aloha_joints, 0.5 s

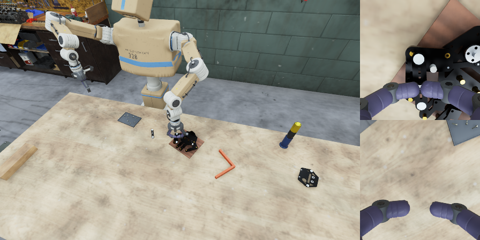R joints 129 33 -121 109 -72 26 107, 382 -269 252, 0 0 -100, 58 81 0, 21, tips 0 -19 130, 0 19 131. L joints 91 33 -119 74 -61 7 58, 448 332 36, 0 0 -100, -26 97 0, 0, tips 0 9 129, 0 -8 129. Torso joints 496. Base. Camera 1062 582 916, -64 -23 -73, -29 96 -5
[1.586, 0.573, -2.075, 1.297, -1.073, 0.123, 1.021, 0.00, 0.000, 0.009, 0.129, 0.000, -0.008, 0.129, 2.251, 0.584, -2.109, 1.900, -1.258, 0.459, 1.861, 0.17, 0.000, -0.019, 0.130, 0.000, 0.019, 0.131, 0.496, 0.000, 0.000, 0.000]

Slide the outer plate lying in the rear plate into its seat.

[1.590, 0.575, -2.073, 1.302, -1.078, 0.125, 1.019, 0.00, 0.000, 0.005, 0.127, 0.000, -0.002, 0.126, 2.251, 0.585, -2.109, 1.900, -1.258, 0.458, 1.861, 0.17, 0.000, -0.020, 0.130, 0.000, 0.018, 0.131, 0.496, 0.000, 0.000, 0.000]
